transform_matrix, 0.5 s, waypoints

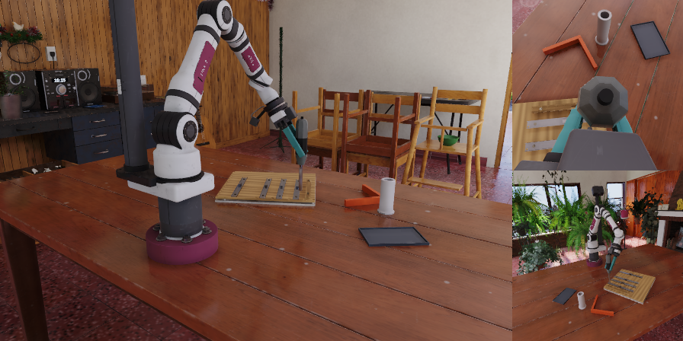R 434 -59 165, 19 -50 -84, -94 -35 0, 34. Camera -596 -710 457, 75 60 -28, 63 -78 -1
matrix: 0.292 -0.938 0.187 0.434 -0.792 -0.347 -0.502 -0.059 0.536 -0.001 -0.845 0.165; gripper: 0.034

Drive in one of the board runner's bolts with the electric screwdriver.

matrix: 0.291 -0.938 0.189 0.453 -0.791 -0.347 -0.505 -0.076 0.539 -0.002 -0.842 0.171; gripper: 0.020
